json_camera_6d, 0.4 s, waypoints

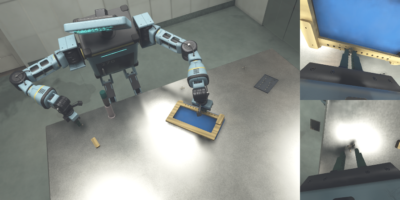R -461 146 1500, 17 60 78, 76 42 -49, 30. L 331 58 1444, 30 42 85, -84 -30 45, 11. Base. Camera 1197, -12 -65 -75
{"right": {"position": [-0.461, 0.146, 1.500], "rotation": [0.621, -0.683, 0.385, 0.764, 0.418, -0.491], "gripper": 0.030}, "left": {"position": [0.331, 0.058, 1.444], "rotation": [-0.443, 0.855, -0.268, -0.844, -0.296, 0.448], "gripper": 0.011}, "base": [0.000, 0.000, 0.000]}

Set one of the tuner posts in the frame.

{"right": {"position": [-0.461, 0.146, 1.500], "rotation": [0.622, -0.682, 0.385, 0.764, 0.419, -0.491], "gripper": 0.030}, "left": {"position": [0.331, 0.061, 1.449], "rotation": [-0.447, 0.850, -0.278, -0.844, -0.299, 0.445], "gripper": 0.000}, "base": [0.000, 0.000, 0.000]}
